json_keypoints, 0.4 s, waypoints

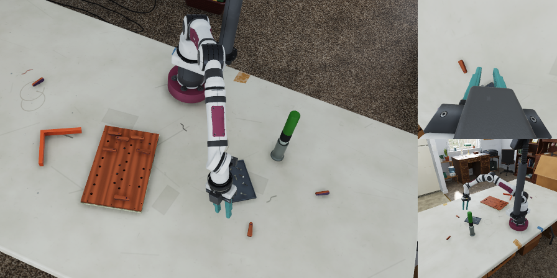R 467 305 60, 4 21 -98, -18 -96 -21, 27. Camera 1062 356 1255, -56 -13 -82, -37 92 11
{"arm": {"points": [462.4, 279.5, 177.6, 471.2, 327.2, 65.4, 462.6, 282.2, 55.4]}}

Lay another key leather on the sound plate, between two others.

{"arm": {"points": [443.2, 383.3, 163.8, 466.2, 414.8, 47.9, 474.3, 368.6, 46.5]}}
